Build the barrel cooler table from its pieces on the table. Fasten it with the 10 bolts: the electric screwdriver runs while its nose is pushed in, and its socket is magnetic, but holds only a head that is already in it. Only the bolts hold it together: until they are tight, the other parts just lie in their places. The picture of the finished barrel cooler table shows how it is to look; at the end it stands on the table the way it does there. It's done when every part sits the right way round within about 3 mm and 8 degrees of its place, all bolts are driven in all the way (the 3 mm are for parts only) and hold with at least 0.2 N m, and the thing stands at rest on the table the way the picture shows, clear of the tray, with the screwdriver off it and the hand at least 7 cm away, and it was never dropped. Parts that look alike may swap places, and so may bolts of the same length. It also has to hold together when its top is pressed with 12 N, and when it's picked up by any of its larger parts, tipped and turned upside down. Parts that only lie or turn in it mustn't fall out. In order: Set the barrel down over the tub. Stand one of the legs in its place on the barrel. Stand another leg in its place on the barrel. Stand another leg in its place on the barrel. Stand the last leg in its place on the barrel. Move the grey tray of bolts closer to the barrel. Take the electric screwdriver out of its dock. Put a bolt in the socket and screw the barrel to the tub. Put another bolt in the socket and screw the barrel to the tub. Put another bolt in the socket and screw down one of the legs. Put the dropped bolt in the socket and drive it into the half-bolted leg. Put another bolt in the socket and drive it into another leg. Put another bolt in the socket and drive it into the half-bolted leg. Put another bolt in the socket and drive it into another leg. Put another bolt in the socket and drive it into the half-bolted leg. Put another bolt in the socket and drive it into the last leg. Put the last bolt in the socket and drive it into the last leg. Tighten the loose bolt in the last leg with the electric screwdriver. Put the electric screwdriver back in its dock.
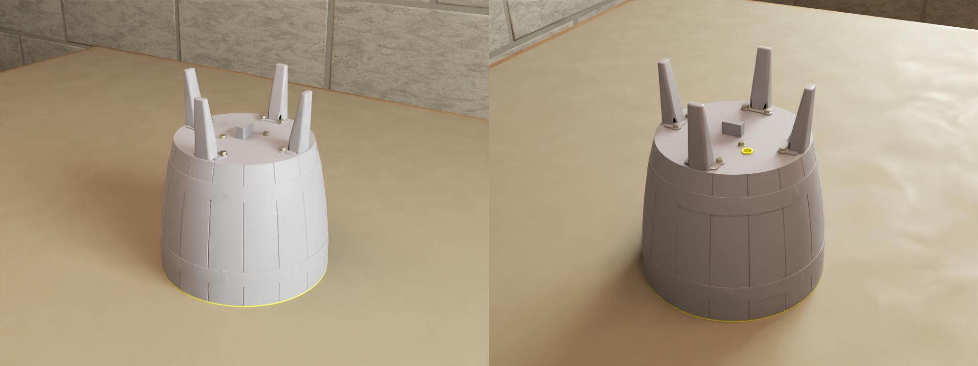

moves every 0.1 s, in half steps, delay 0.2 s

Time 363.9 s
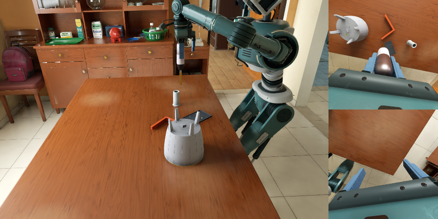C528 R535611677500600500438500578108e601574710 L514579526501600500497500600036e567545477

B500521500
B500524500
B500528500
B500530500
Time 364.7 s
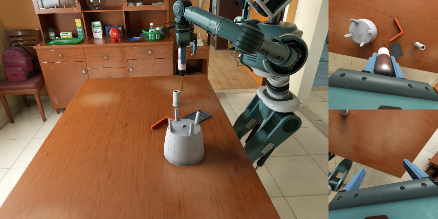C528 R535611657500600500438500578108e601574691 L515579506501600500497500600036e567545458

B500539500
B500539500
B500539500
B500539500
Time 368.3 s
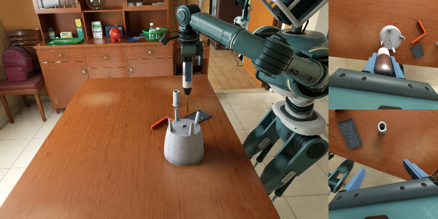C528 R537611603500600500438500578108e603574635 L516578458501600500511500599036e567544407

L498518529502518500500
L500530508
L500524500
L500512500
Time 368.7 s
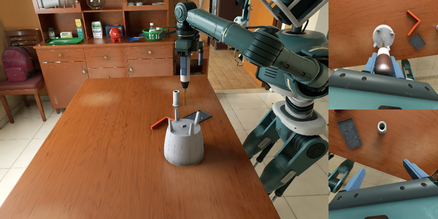C528 R537611603500600500438500578108e603574635 L515579469501600500536500593036e563542415

hold
L500500500
hold
hold
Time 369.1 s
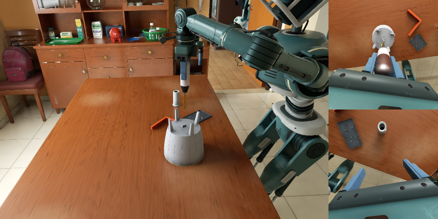C528 R537611603500600500438500578108e603574635 L515583469501600500536500593036e563544414

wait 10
R500502498500500500460
R500508490500496500460
R499518478502490500460
R497534458502480498460
R493550438503472495460
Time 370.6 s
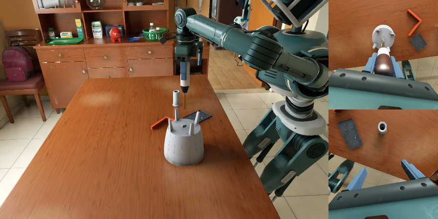C528 R537612602500600500437500578094e603574635 L515583469501600500535500593036e563544414

R490560424503466495460
R489562421505464497460
R489564421505462497460
R489566421505462497460
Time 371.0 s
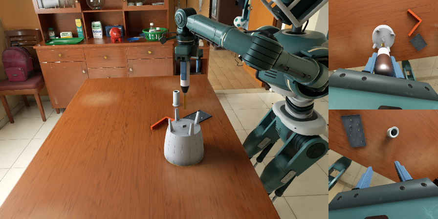C528 R536622590503600502424501565058e595576633 L515583469501600500535500593036e563544414

R489568419504462499500
R488568417504462499500
R488566415506462499500e433526447
R486564415506462499500
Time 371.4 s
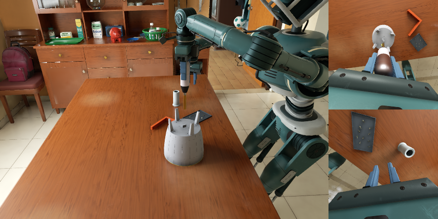C528 R533637571503600508408500538017e578583623 L515583469501600500536500593036e563544414

R486564417506462499500
R489566422504464499500
R491564430504466501500
R492558442504472501500
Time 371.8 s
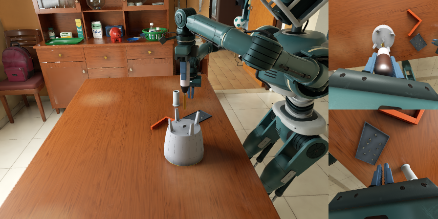C528 R530649556502599512401501515008e568588613 L515583469501600500535500593036e563544414

R496554460502482502500
R498546482
R501534496500498500500
R500522498
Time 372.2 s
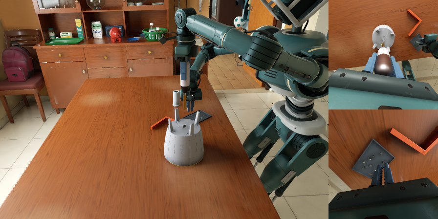C528 R529664543499599516400500494008e560596601 L515583469501600500535500593036e563544414

R500512500
hold
hold
hold
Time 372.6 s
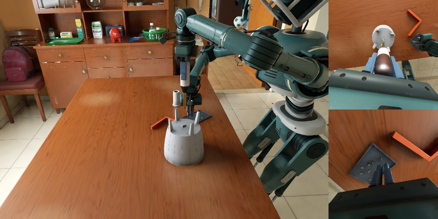C528 R529668542500599516400501494008e560597600 L515583469501600500536500593036e563544414

hold
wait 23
R502506500498498500500
R502514500
R502520502500496500500
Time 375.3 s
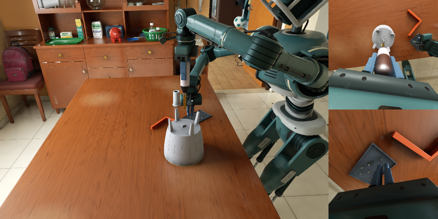C528 R529668542499599515400500493008e560597600 L515583469501600500535500593036e563544414

R502520502
R502518500500498500500
R502514500
R500510500
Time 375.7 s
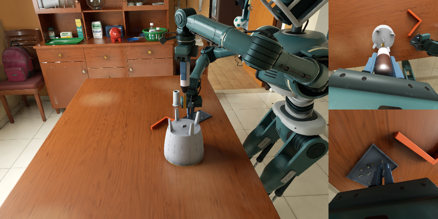C528 R529672543499599515400500491008e561599600 L515583469501600500535500593036e563544414

R500508500
R500506500
hold
hold
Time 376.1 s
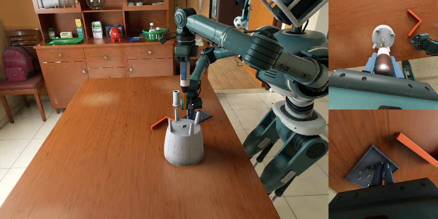C528 R529674543499599515400500491007e561600600 L515583469501600500535500593036e563544414

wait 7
R500502500500500500493
hold
hold
hold
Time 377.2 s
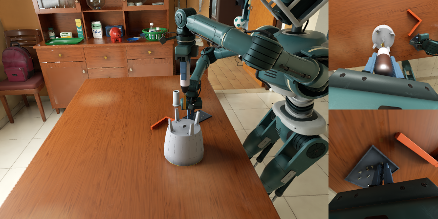C528 R529674543499599515400500491003e561600600 L515583469501600500535500593036e563544414

hold
hold
hold
hold
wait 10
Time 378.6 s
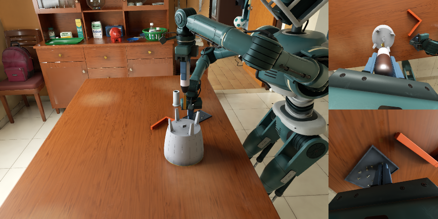C528 R529674543499599515400500491002e561600600 L515583469501600500535500593036e563544414

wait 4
R502496500
R502484500
R501466494496500501500
R499448484488504501500
R499440465475508499500
R496442442458514497500
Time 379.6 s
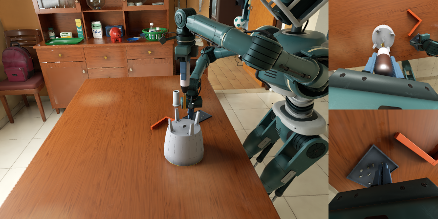C528 R529671542499599514400500491002e561598600 L515583469501600500535500593036e563544414

R494444426446518497500
R491444420441522500500
R493442418441522502500
R493442418442520504500e521512520
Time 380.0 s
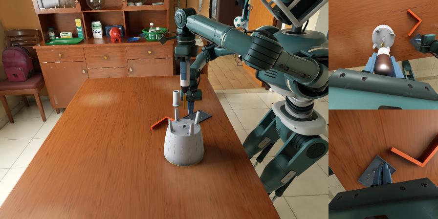C528 R528658531500599487400500500002e563597604 L515583469501600500535500593036e563544414

R491440422440520509500
R488440425441520511500
R488440427441520513500
R488436427442520515500
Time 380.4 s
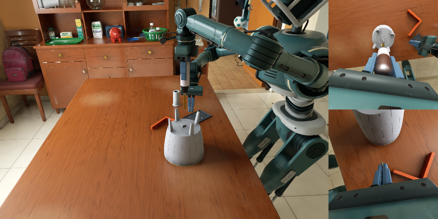C528 R526644512489582444402500518002e569601609 L515583469501600500535500593036e563544414

R486440427446520516500
R484452426454516514500
R483472432466512511500
R484496444481508506500
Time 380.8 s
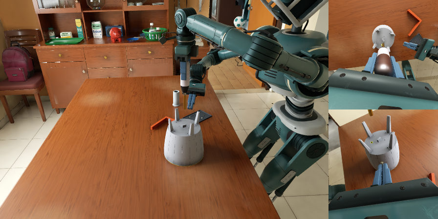C528 R523633499474556421405499531002e572607609 L515583469501600500535500593036e563544414

R486514452
R485520458
R489518466e483508469
R493514475
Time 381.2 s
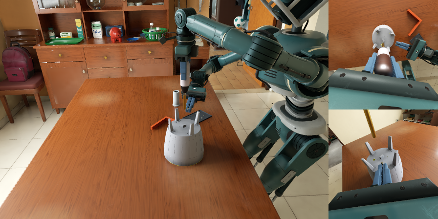C528 R520631486467541415407500536002e570615600 L515583469501600500535500593036e563544414

R495508485
hold
hold
hold
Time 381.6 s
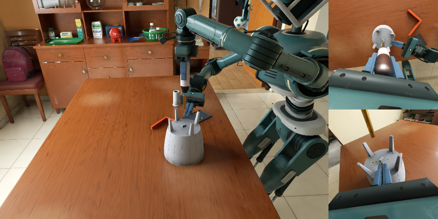C528 R518634481467541415407500536002e568617595 L515583469501600500535500593036e563544414

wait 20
R502502500
R503508495
R505514493500498500500
R503516495
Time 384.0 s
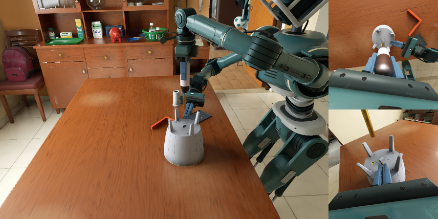C528 R518634481467542415407500536002e568617595 L515583469501600500535500593036e563544414

R502514500
R502510500
R500506500
R500506500
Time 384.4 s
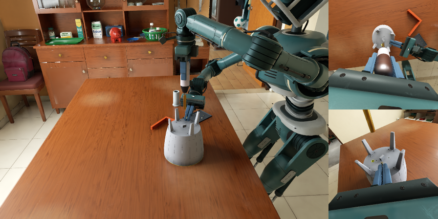C528 R518637480468542415407500536002e568618594 L515583469501600500535500593036e563544414

hold
hold
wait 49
L501506506
L505516513
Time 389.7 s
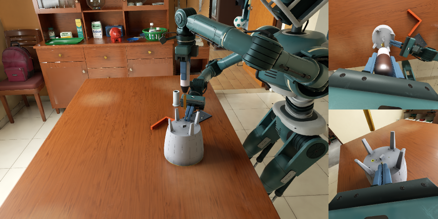C528 R518637480467541415407500536002e568618594 L515583469501600500535500593036e563544414

L507532525
L510544535
L510548537
L509542533
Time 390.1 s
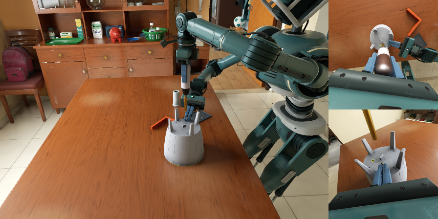C528 R518637480467541415407500536002e568618594 L516588473501600500535500594036e562545414

L507530521
L504520511e498502502
L501510504
hold
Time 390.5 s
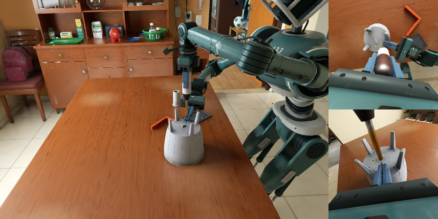C528 R518637480467541415407500536002e568618594 L518596479501600500536500593036e559549417

L500498500
hold
hold
hold
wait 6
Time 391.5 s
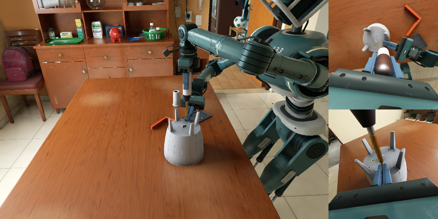C528 R518637480467541415407500536002e568618594 L518597479501600500536500593036e559549417

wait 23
L498502498
L497504497
L497506497
L499504496
L500504498
hold
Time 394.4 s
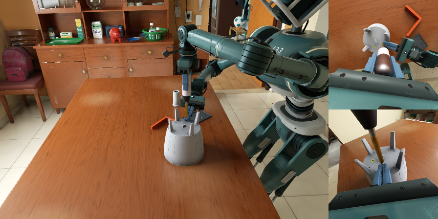C528 R518637480467541415407500536002e568618594 L518598479501600500536500593036e559549416

hold
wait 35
L500500502
L502500502
hold
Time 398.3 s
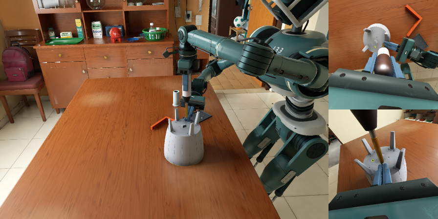C528 R518637480467541415407500536002e568618594 L518598479501600500536500593036e559549416

L502502500
L502502502
hold
L500502500
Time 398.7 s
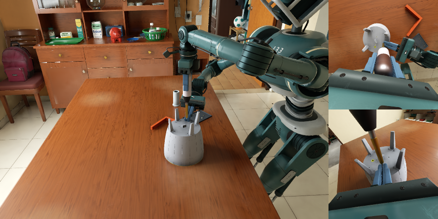C528 R518637480467541415407500536002e568618594 L518598479500600500535500593036e559549416

hold
hold
hold
hold
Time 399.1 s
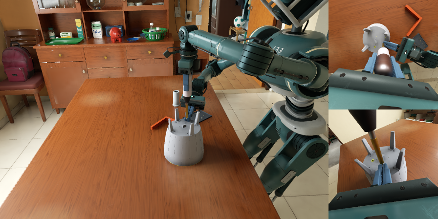C528 R518637480467541415407500536002e568618594 L519598479500600500536500593036e559549416

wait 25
L498502500
hold
L498502500500482500500
L498502498500458500500
L498502498500442500500
L498504500498440500500
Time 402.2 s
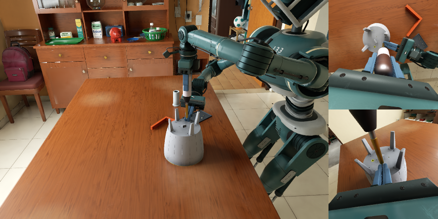C528 R518637480467541415407500536002e568618594 L518599479501600500527500596036e559549416

L498502500498440500500
L498502500498440500500
L498502500498440500500
L498502500498440500500e505486505
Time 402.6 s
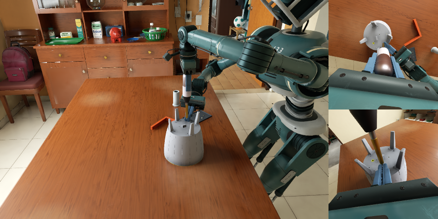C528 R518637480467541415407500536001e568618594 L518599479501600500484500599036e560548417

L500500500498440500500
L500498500498442500500
L498498500498442500500
L498498500500442500500
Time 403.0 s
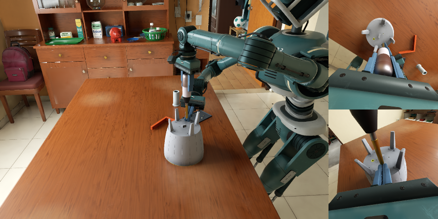C528 R518637480468541415407500535001e568619594 L518599479501600500444500583036e561545417

L498498500500460500500
L500498500500482500500
hold
hold
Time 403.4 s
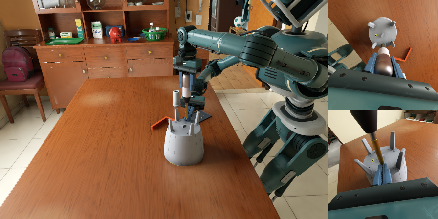C528 R518637480468541415407500536002e568619594 L518599479501600500419501559036e561544418

hold
hold
hold
hold
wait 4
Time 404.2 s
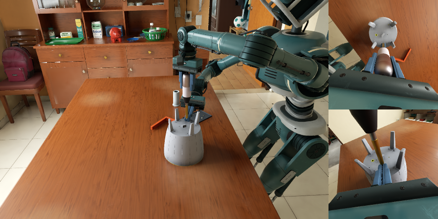C528 R518637480468541415407500535001e568619594 L518599479501600500419501559036e561544418

hold
hold
hold
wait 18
R500506500502500500514
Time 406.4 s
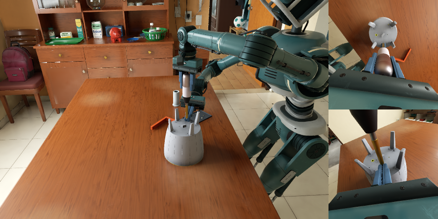C528 R518637479468541415407500535001e568619594 L518599479501600500419501559036e561544418

R500506500502500500512
hold
hold
hold
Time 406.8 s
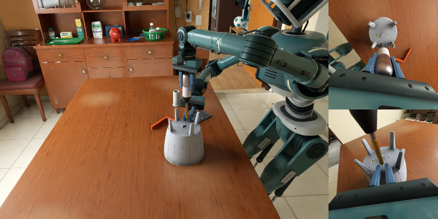C528 R518637480467541415407500536013e568618594 L518599479501600500419501559036e561544418

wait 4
R502502502 L498496500
R503494503 L498492500
R506488517 L500490500500510500500
R511482534 L502490502500524500500
R519478549 L502494502500538502500
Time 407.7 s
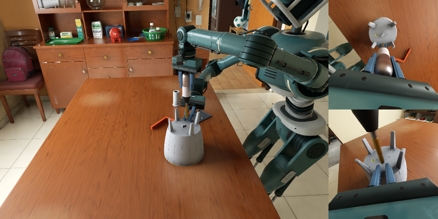C528 R519636481468541415406500535013e569618595 L518598479501600500421501561036e561544418

R520470555500500500495 L500496500500552502500
R523472559510492498500 L502498498500558500500
R525486558523478495500 L502498500500560500500
R523502552534466495500 L502498498500550500500
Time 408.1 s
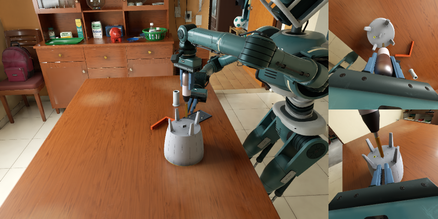C528 R523632490468542415406500535006e572615603 L518598479501600500442500581036e561545418

R521516542538460494500 L501498494500534500500
R518524537540456496500 L501498485500530500500
R518526535542456497500 L504498479502538500500e506502482
R514524538543458501500 L504500472502548500500
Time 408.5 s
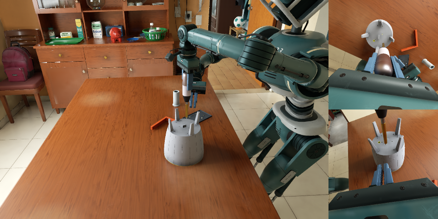C528 R528633501490563423401498511006e570603609 L518598478501600500470500595036e560547417

R515524540544458505500 L506500470500556500500
R513524542542458507500 L505498468500554500500
R511524543541458510500 L506498470500552500500
R511522541540460514500 L505502474500544500500
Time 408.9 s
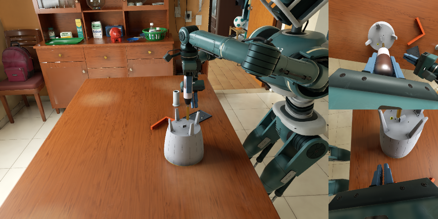C528 R531638509509583445402497479006e563597605 L519598472501600500506500600036e562548412

R509520541539460518500 L504508483500534500500
R507520541537458521500 L502510489500520500500
R505522542535458521500e484472483 L501508496
R505522542531456522500 L500508500
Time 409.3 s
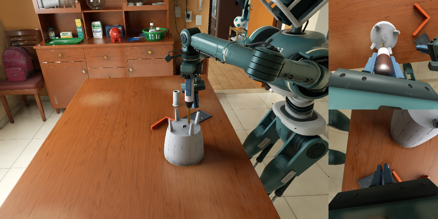C528 R533642518512596475413497451006e558591600 L520599468501600500534500594036e563551408

R505520542527452521500 L500508500
R507522543520448516500 L500506502
R509522543511446512500 L500504502
R509522543506444509500 L500504502
